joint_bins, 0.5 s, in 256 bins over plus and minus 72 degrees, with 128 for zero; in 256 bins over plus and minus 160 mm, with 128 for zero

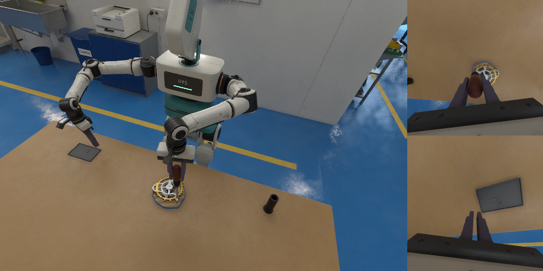R joints 74 73 -81 93 -83 83 42, 427 -392 82, -7 21 -98, -39 -90 -17, 10. L joints 112 20 -111 65 -65 88 54, 566 150 240, -1 0 -100, 24 -97 0, 35. Torso joints 333. Base. Camera 1040 366 954, -71 -18 -68, -32 95 7

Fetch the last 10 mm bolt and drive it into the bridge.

124 121 124 108 121 131 136 20 127 128 128 129 128 127 129 50 128 128 128 128
